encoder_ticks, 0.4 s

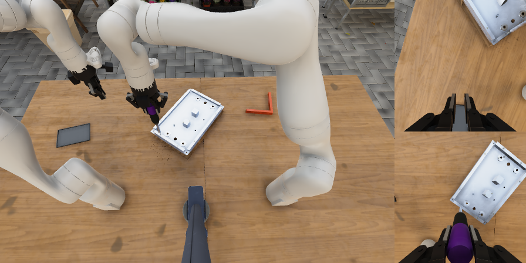R joints 60 33 -6 70 4 75 -65, 312 149 255, 2 1 -100, 0 -100 -1, 31. L joints -53 25 -59 107 19 61 58, 422 368 217, 0 -7 -100, -94 -33 2, 15. Camera -94 -2 808, 49 -1 -87, -2 -100 0
2726,2429,1985,2848,2094,2907,1307,31,1448,2328,1378,3265,2266,2741,2704,15

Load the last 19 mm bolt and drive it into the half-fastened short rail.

2725,2430,1984,2854,2093,2899,1308,0,1473,2308,1399,3268,2292,2749,2672,15
